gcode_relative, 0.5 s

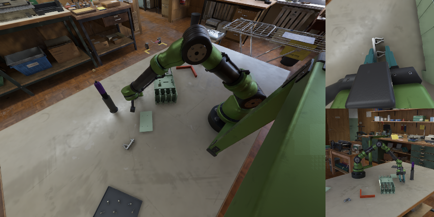R 490 230 32, 56 -39 -72, -57 -82 1, 32. Camera 31 449 536, 41 -41 -81, -71 -71 0

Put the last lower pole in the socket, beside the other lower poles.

G91 G1 X-4.2 Y-13.4 Z43.7 A-1.8 B11.3 C4.9 S0.1
